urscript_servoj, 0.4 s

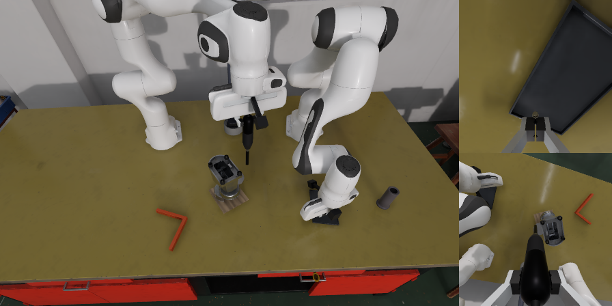R joints 9 -3 37 107 2 75 31, 438 39 430, 1 0 -100, 25 -97 1, 32. L joints 5 23 0 142 5 15 21, 525 316 35, 0 -3 -100, -35 94 -3, 2. Camera 969 -6 884, -67 -2 -74, 2 100 -4
servoj([0.1600, -0.0575, 0.6388, 1.8706, 0.0287, 1.3130, 0.5351]) # right
rq_move(152) # right
servoj([0.0914, 0.4048, 0.0077, 2.4776, 0.0955, 0.2561, 0.3633]) # left
rq_move(249) # left

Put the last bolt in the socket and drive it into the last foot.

servoj([0.1730, -0.0307, 0.6549, 1.8359, 0.0132, 1.3244, 0.5682]) # right
rq_move(254) # right
servoj([-0.1057, 0.2078, 0.2687, 2.5527, 0.5360, 0.4123, 0.2901]) # left
rq_move(255) # left
